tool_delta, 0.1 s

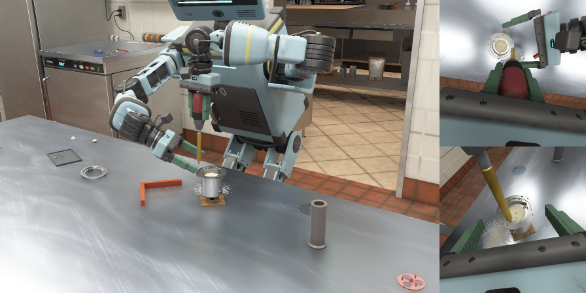R -84 502 1262, 86 49 -12, -13 0 -99, 109. L -69 362 1266, -6 100 1, -79 -5 61, 36. Base. Camera 630, -1 34 94, 100 3 0

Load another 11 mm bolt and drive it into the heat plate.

R498503517500499500500 L500485507500500500490 B500500500
